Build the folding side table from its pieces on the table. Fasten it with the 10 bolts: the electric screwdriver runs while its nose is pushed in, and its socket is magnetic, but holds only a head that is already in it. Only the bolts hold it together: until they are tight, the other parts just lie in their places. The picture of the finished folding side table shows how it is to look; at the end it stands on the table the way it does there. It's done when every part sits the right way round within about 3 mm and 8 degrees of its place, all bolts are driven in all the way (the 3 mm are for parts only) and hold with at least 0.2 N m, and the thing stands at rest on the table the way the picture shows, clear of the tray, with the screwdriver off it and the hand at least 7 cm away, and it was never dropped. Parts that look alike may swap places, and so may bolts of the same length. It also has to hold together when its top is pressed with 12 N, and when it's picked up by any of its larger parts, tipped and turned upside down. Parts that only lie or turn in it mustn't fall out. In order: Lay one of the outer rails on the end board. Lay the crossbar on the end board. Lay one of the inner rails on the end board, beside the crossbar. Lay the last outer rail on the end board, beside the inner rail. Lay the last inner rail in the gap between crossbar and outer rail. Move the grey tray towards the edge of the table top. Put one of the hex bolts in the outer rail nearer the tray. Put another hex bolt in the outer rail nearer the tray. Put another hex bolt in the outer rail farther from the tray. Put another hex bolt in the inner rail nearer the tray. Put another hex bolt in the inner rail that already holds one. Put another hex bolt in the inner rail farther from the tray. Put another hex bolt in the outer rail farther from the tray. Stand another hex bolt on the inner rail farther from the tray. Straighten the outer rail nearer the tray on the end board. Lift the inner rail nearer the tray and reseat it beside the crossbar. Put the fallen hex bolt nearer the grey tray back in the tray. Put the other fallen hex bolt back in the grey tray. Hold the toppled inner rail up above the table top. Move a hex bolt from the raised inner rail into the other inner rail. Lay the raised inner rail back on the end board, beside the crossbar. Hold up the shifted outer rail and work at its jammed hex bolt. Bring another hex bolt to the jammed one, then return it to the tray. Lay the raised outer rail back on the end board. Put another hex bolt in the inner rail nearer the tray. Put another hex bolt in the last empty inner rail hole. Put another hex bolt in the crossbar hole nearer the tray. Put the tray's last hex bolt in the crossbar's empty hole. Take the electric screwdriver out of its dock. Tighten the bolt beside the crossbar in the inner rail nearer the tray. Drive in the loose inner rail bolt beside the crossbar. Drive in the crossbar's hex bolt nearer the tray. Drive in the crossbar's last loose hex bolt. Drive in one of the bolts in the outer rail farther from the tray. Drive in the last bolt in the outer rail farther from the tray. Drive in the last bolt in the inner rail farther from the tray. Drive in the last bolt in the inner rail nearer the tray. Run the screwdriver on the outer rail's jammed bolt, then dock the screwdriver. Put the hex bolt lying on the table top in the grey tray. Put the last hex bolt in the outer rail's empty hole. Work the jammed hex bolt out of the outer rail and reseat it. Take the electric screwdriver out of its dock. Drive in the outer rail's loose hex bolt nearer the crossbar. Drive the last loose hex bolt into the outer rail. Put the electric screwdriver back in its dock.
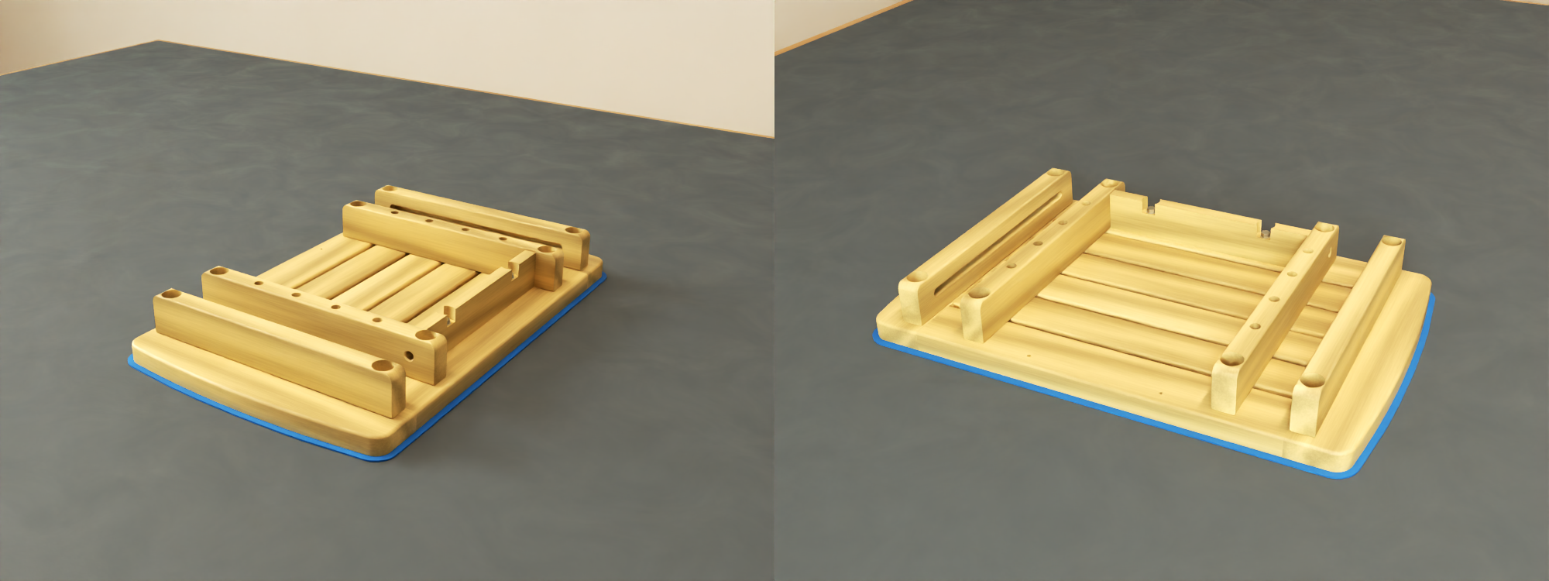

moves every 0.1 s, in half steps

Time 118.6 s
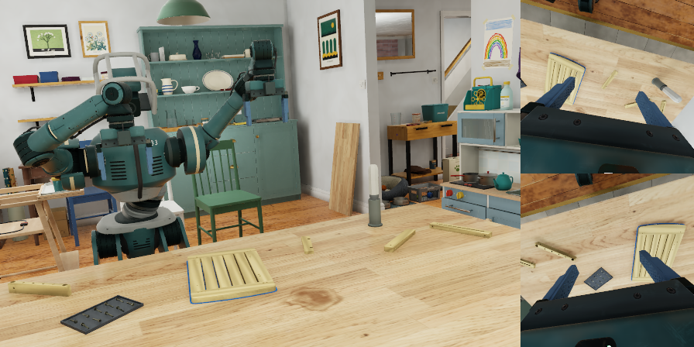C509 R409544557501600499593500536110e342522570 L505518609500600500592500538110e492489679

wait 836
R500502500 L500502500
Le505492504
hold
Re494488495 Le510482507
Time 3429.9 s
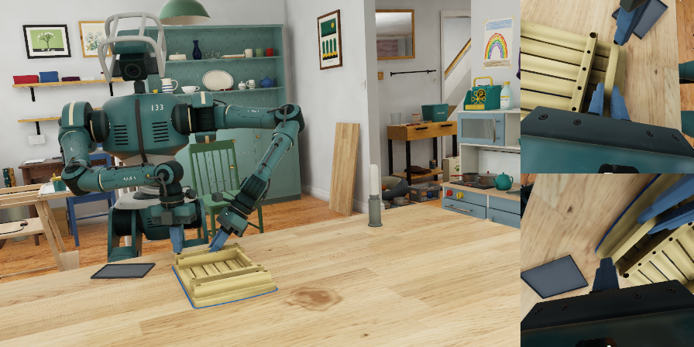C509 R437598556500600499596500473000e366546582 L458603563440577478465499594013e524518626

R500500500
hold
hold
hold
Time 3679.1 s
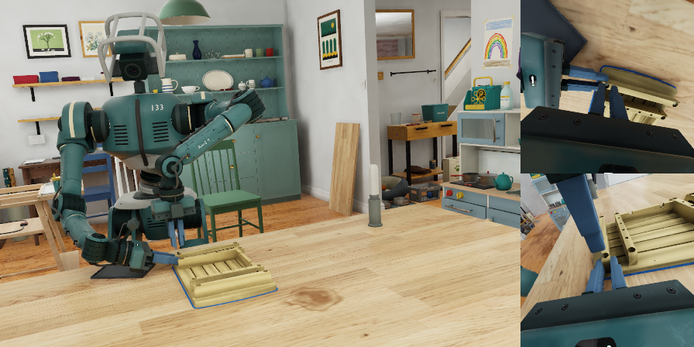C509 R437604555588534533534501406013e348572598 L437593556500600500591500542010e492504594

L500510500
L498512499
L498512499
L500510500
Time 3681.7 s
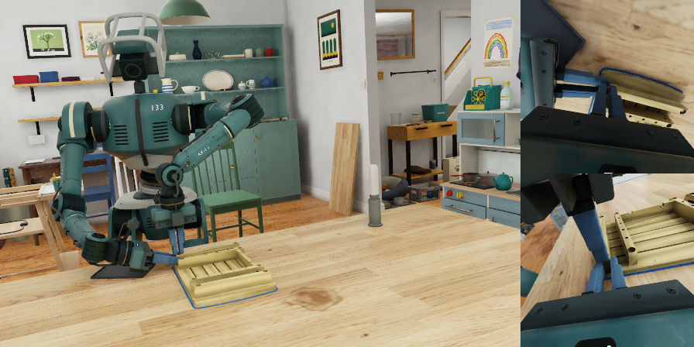C509 R437604555588534533534501406013e348572598 L437599556501600500591499542006e491508593

hold
hold
R500502500
R500506500 L500502500
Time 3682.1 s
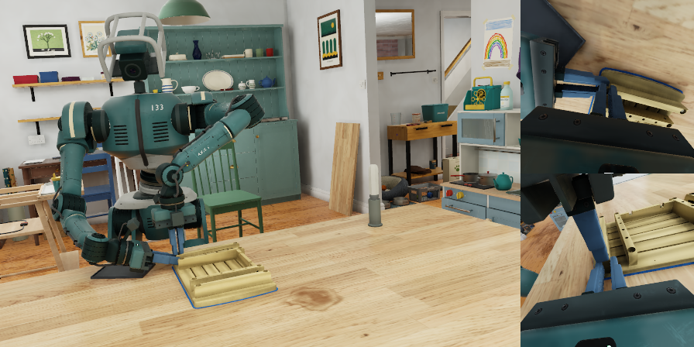C509 R437604555588534533534501406013e348572598 L437599556501600500591499542006e491508593

hold
R500508500 L500500500
L498498499
R500510500 L497496500
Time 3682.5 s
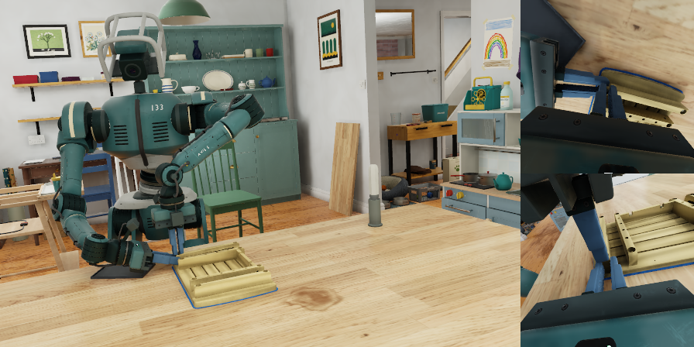C509 R437604555589533533534501406013e348572598 L437599556501600500591499542006e491508593

hold
R500512500 L497494500
L499492502
hold
L497490500
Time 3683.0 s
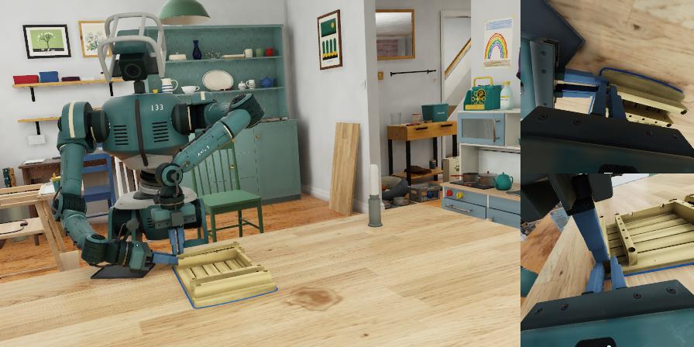C509 R437604555589532533535501406013e348572598 L437599556501600499591499542006e491508593

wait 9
R500514500499500504500
R499516502 L498490499
hold
hold
hold
hold
hold
hold
hold
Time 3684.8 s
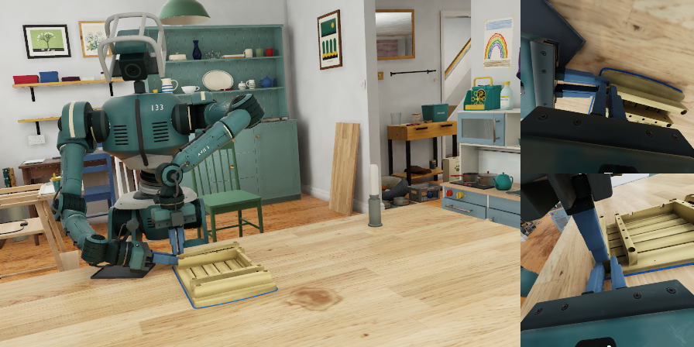C509 R437604555589532533535501406013e348572598 L437599556501600500591499542006e491508593

hold
hold
hold
hold
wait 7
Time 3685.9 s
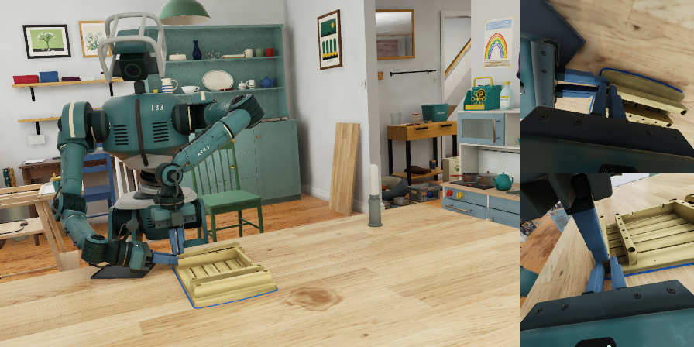C509 R437604555589532533535501406013e348572598 L437599556501600500591499542006e491508593

hold
hold
hold
hold
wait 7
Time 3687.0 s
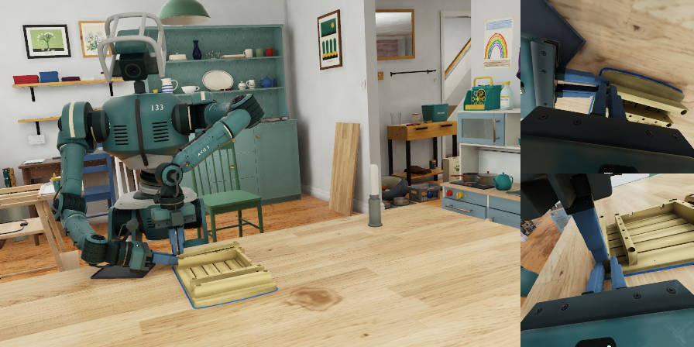C509 R437604555589532533535501406013e348572598 L437599556501600500591499542006e491508593

hold
hold
hold
hold
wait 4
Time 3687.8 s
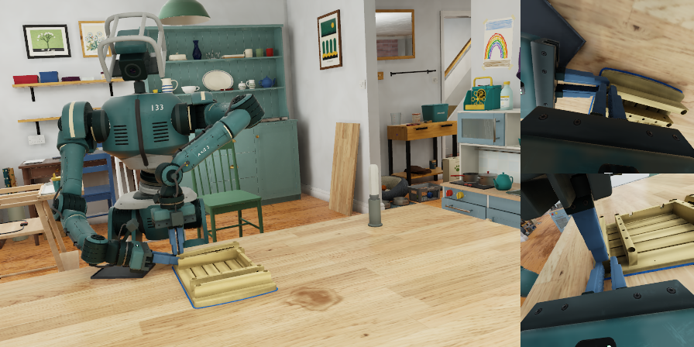C509 R437604555589532533535501406013e348572598 L437599556501600500591499542006e491508593

hold
hold
hold
hold
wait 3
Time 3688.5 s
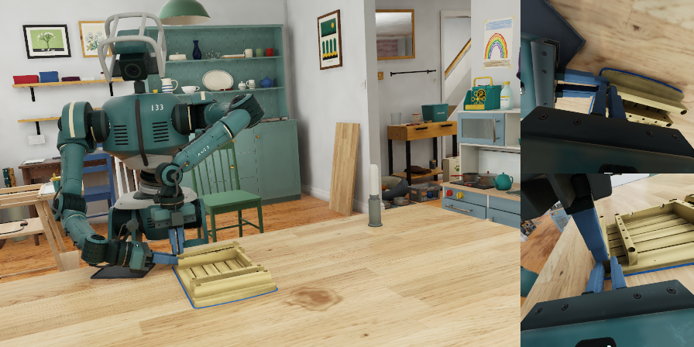C509 R437604555589532533535501406013e348572598 L437599556501600500591499542006e491508593

hold
hold
hold
hold
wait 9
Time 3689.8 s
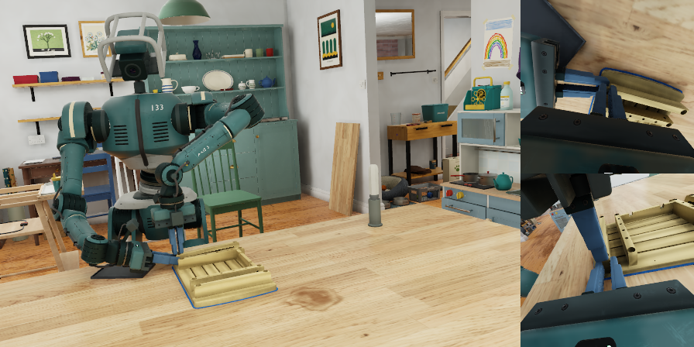C509 R437604555589532533535501406013e348572598 L437598556501600500591499542006e491508593

R499516502498502506500
hold
R499518502500502507500
L501492498
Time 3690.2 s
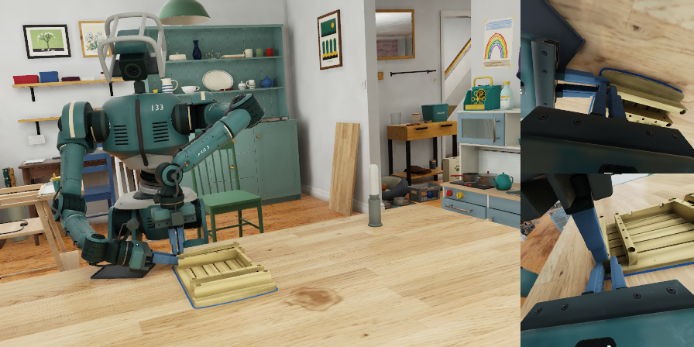C509 R437604555589533533534501406013e348572598 L437598556501600500591499542006e491508593

hold
R499518502498500506500
hold
hold
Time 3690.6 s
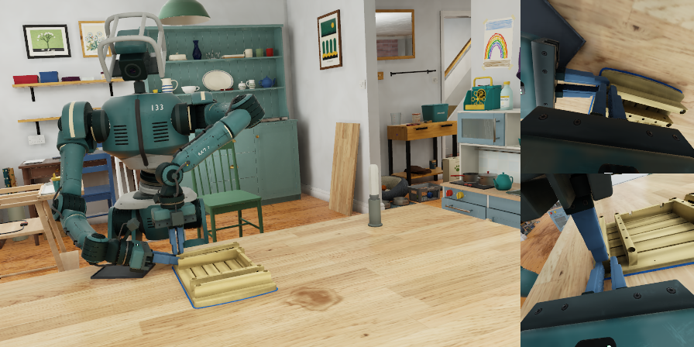C509 R437604555588533533534501406013e348572598 L437598556501600500591499542006e491508593

hold
hold
hold
hold
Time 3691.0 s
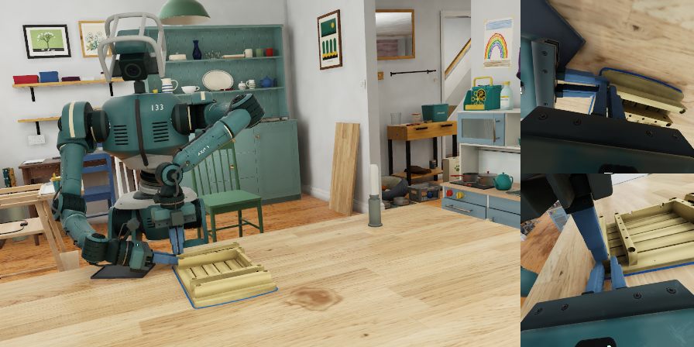C509 R437604555588533533534501406013e348572598 L437598556501600500591499542004e491508593

hold
hold
hold
hold
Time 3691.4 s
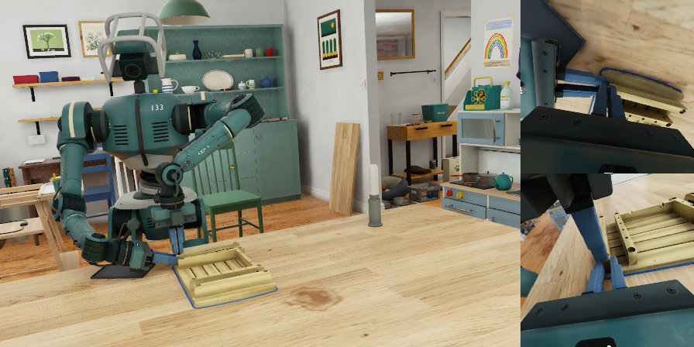C509 R437604555588534533534501406013e348572598 L437598556501600500591499542004e491508593

hold
hold
hold
hold
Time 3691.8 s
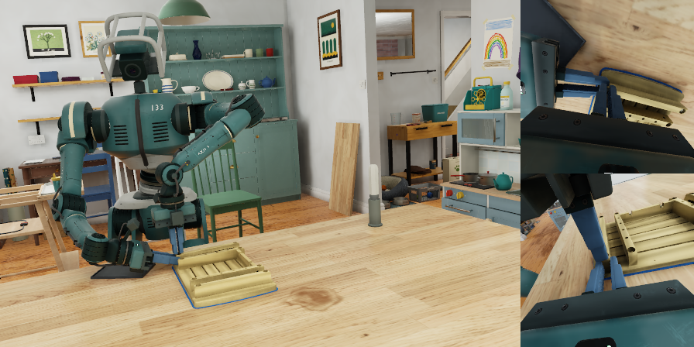C509 R437604555588534533534501406013e348572598 L437598556501600500591499542004e491508593

hold
hold
hold
hold
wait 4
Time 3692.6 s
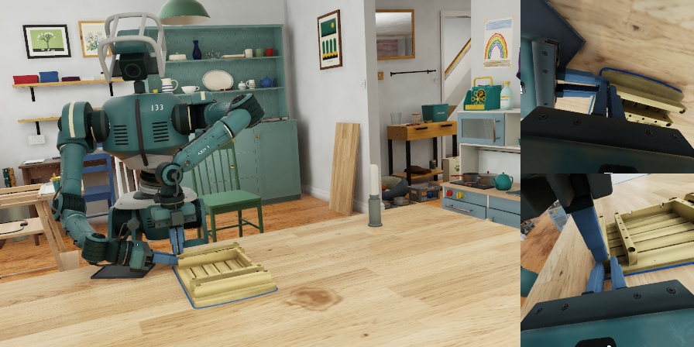C509 R437604555588534533534501406013e348572598 L437598556501600500591499542004e491508593

hold
hold
hold
hold
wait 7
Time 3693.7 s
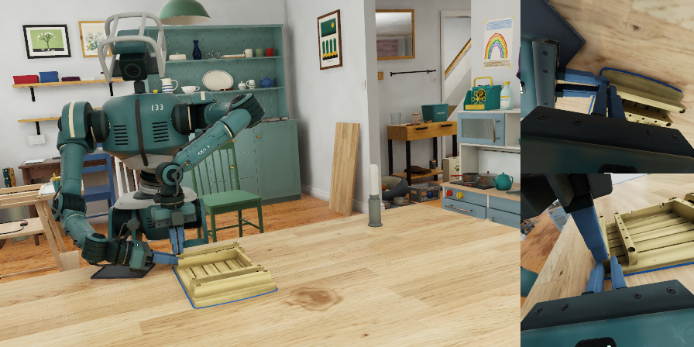C509 R437604555588534533534501406013e348572598 L437598556501600500591499542004e491508593

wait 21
L500498500
L500500500
L500502500
L500502500500502500514
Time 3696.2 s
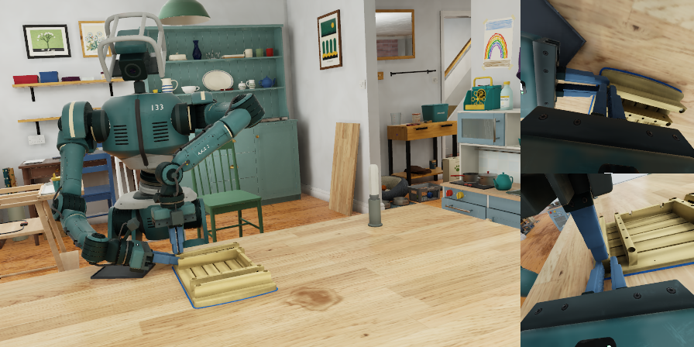C509 R437604555588534532534501406013e348572598 L437598556501600500591499542004e491508593

L500502500500500500506
hold
L502504501
hold
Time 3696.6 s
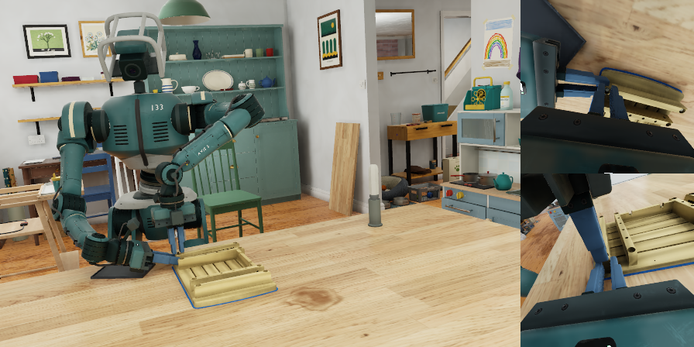C509 R437604555588534532534501406013e348572598 L437598556501600500591499542010e491508593

L502506501
L500506500
L501506498
L501504498
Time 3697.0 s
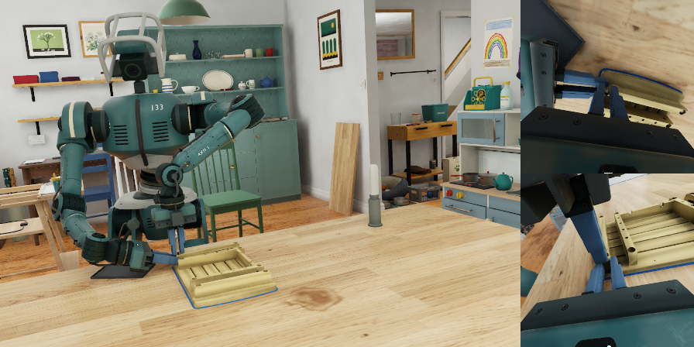C509 R437604555588534532534501406013e348572598 L437599556501600500591499542010e491508593

hold
L501504498500502500489
hold
hold
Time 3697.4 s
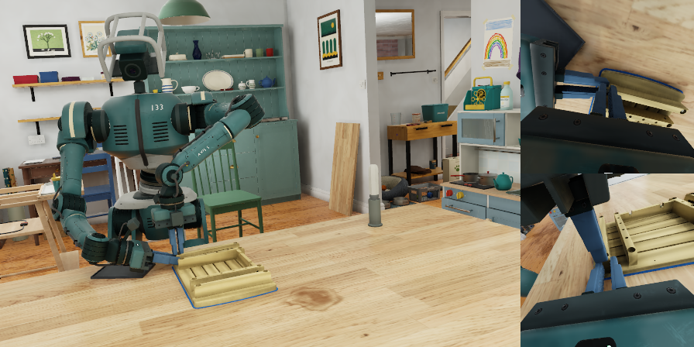C509 R437604555588534532534501406013e348572598 L437599556501600499591499541006e491508593

hold
hold
hold
hold
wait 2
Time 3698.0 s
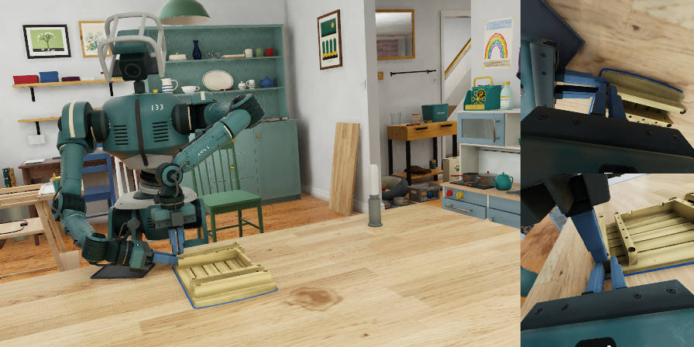C509 R437604555588534532534501406013e348572598 L437599556501600499591499541006e491508593

hold
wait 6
L501502498
L501500498
R498518503 L501498498
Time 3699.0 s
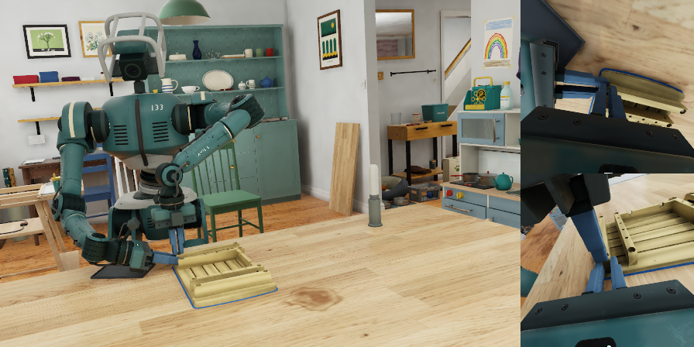C509 R437604555588534532534501406013e348572598 L437599556501600500591499541006e491508593

Le498492499
Re499502502 L501496498
hold
L500494497
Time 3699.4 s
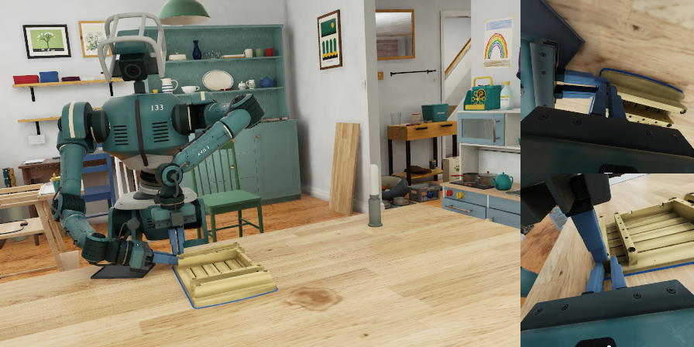C509 R437604555588534532534501406013e348572598 L437599556501600500591499541006e491508593

L500492497
hold
hold
hold
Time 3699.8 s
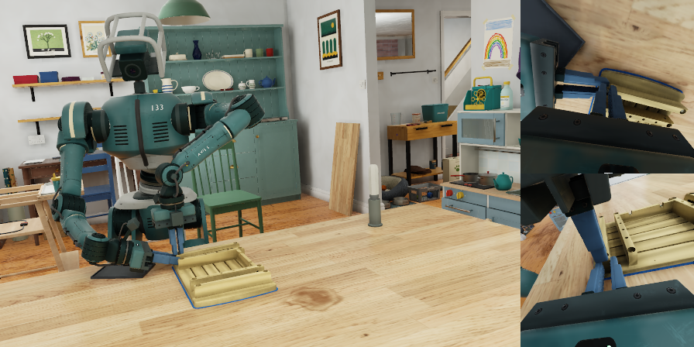C509 R437604555588534532534501406013e348572598 L437599556501600500591499541006e491508593

hold
hold
hold
hold
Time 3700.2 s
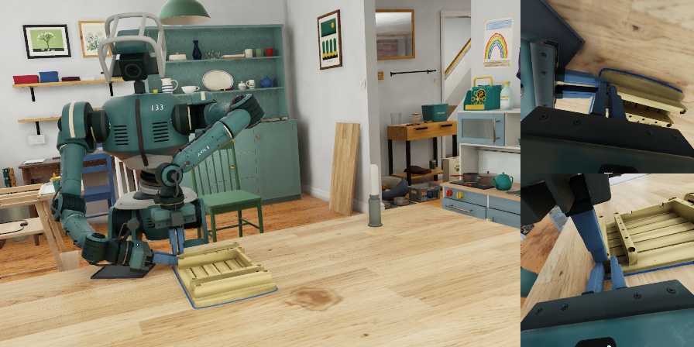C509 R437604555588534532534501406013e348572598 L437599556501600500591499541006e491508593

hold
hold
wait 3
R498520503 L500492500
hold
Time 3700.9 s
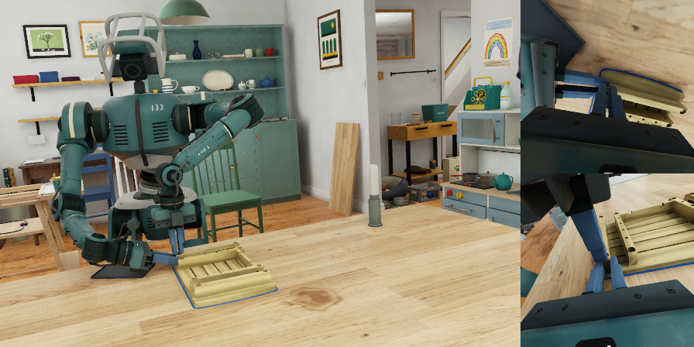C509 R437604555588534532534501406013e348572598 L437599556501600500591499541006e491508593

hold
hold
hold
hold
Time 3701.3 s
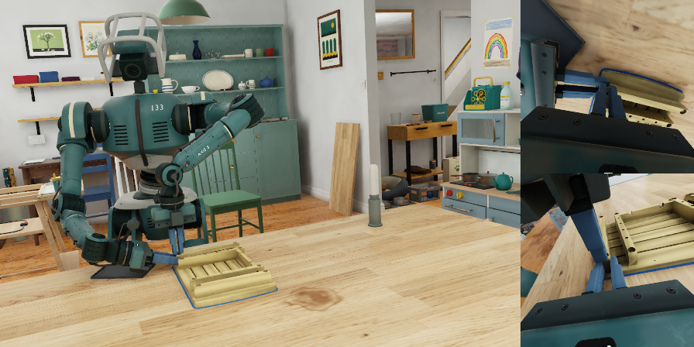C509 R437604555589533532534501406013e348572598 L437599556501600500591499541006e491508593

hold
hold
hold
hold
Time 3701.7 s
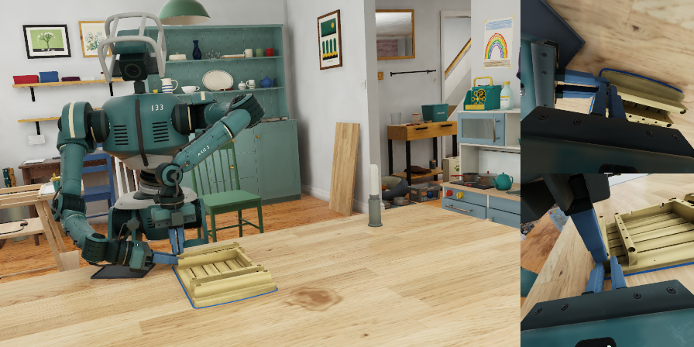C509 R437604555589533532534501406013e348572598 L437599556501600500591499541006e491508593

hold
hold
hold
hold
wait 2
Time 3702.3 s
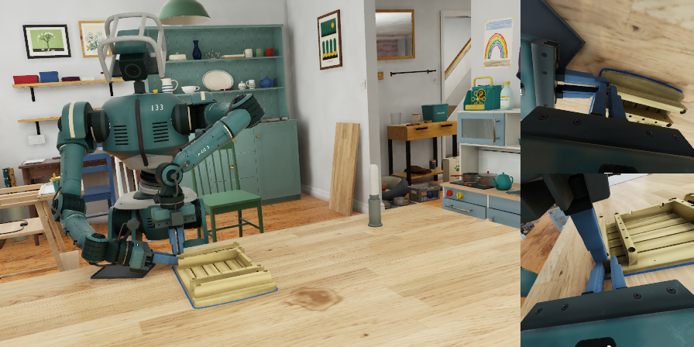C509 R437604555589534532534501406013e348572598 L437599556501600500591499541006e491508593

hold
hold
hold
hold
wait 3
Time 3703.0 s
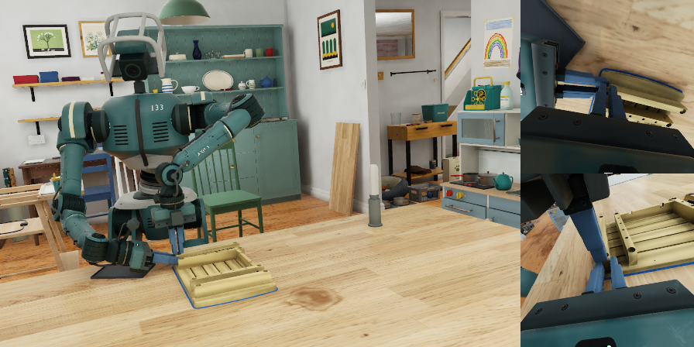C509 R437604555589534532534501406013e348572598 L437598556501600500591499541006e491508593

hold
hold
hold
hold
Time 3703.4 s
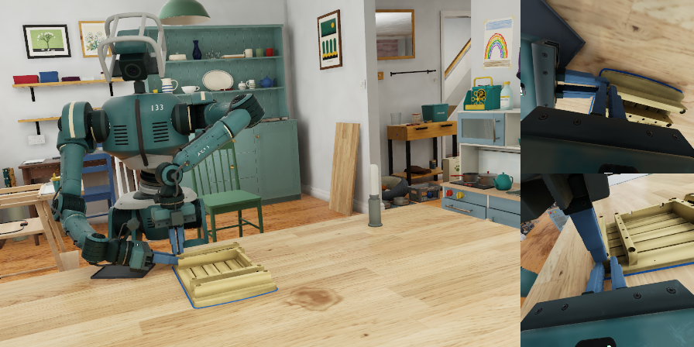C509 R437604555588534532534501406013e348572598 L437598556501600500591499541006e491508593

hold
hold
hold
hold
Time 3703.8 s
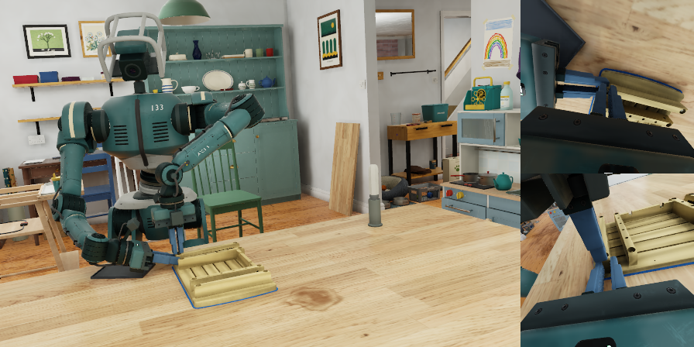C509 R437604555588534532534501406013e348572598 L437598556501600500591499541005e491508593

hold
hold
hold
hold
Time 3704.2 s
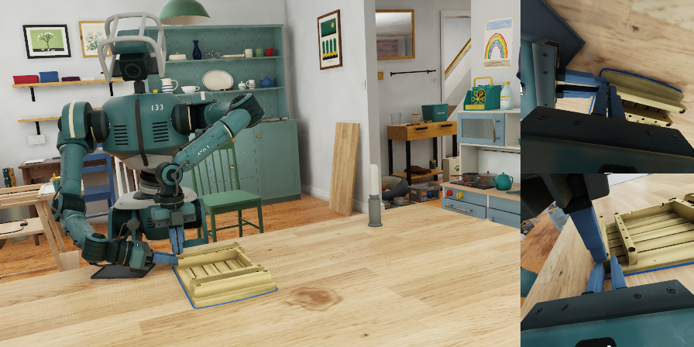C509 R437604555589534532534501406013e348572598 L437598556501600500591499541004e491508593

hold
hold
hold
hold
L501494498500500500500
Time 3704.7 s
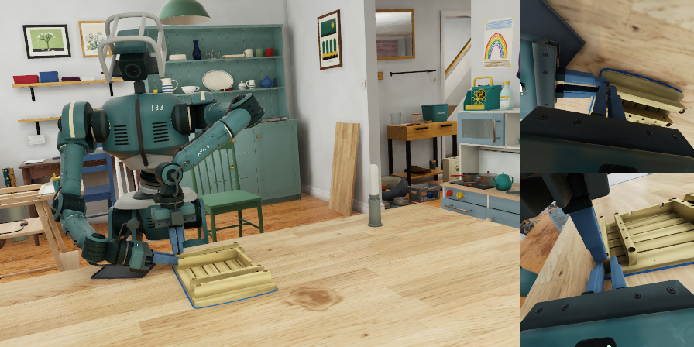C509 R437604555589534532534501406013e348572598 L437598556501600500591499541004e491508593

hold
hold
hold
hold
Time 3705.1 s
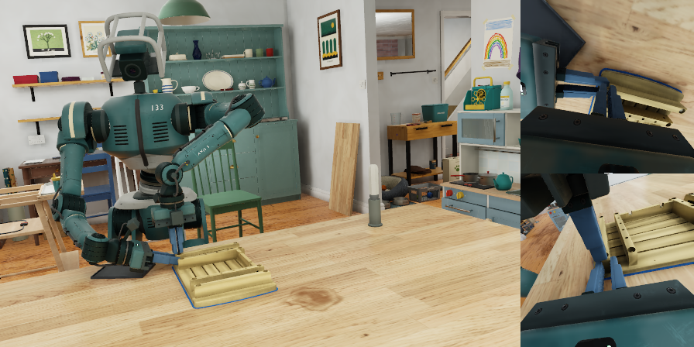C509 R437604555589534532534501406013e348572598 L437598556501600500591499541004e491508593

hold
hold
hold
L501496498
hold
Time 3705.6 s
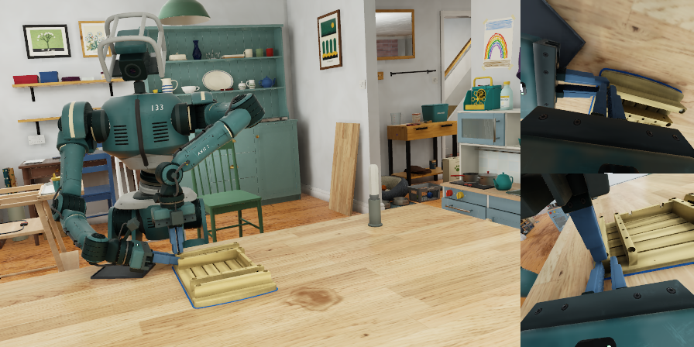C509 R437604555589534532534501406013e348572598 L437598556501600500591499541004e491508593

hold
hold
hold
hold
hold
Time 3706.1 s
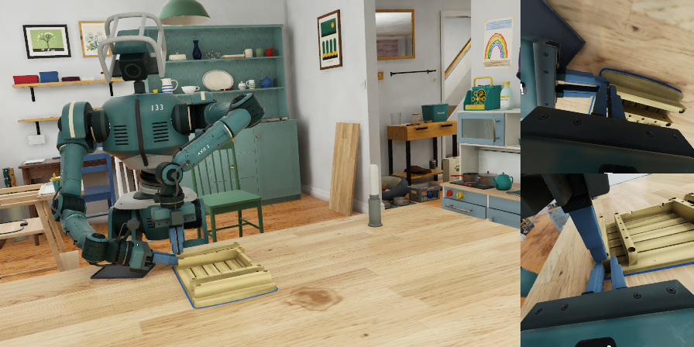C509 R437604555589534532534501406013e348572598 L437598556501600500591499541004e491508593

hold
hold
hold
hold
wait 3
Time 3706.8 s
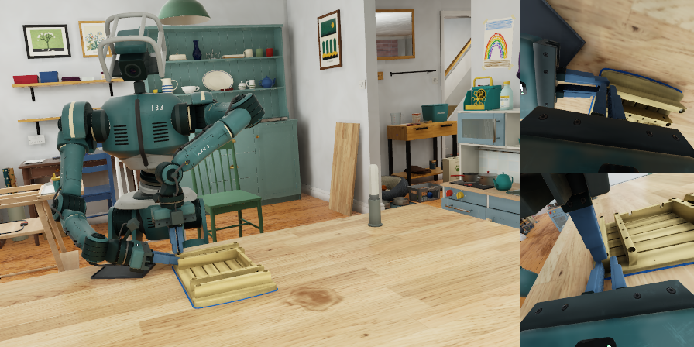C509 R437604555589534532534501406013e348572598 L437598556501600500591499541004e491508593

hold
hold
hold
hold
hold
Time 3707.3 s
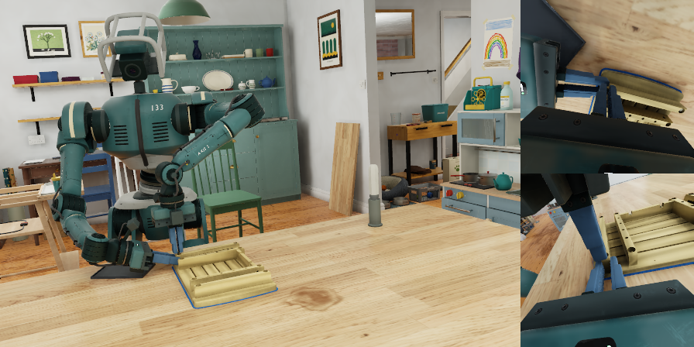C509 R437604555589534532534501406013e348572598 L437598556501600500591499541004e491508593

hold
hold
hold
hold
hold
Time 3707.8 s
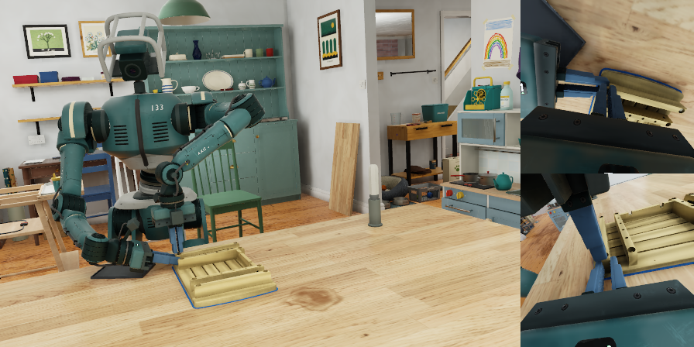C509 R437604555589534532534501406013e348572598 L437598556501600500591499541004e491508593

hold
hold
hold
hold
hold
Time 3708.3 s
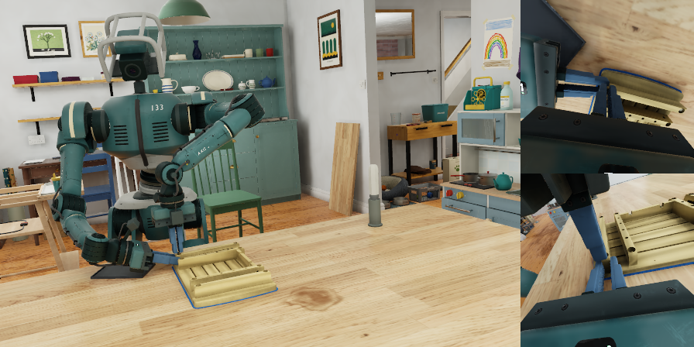C509 R437604555589534532534501406013e348572598 L437598556501600500591499541004e491508593

hold
hold
hold
hold
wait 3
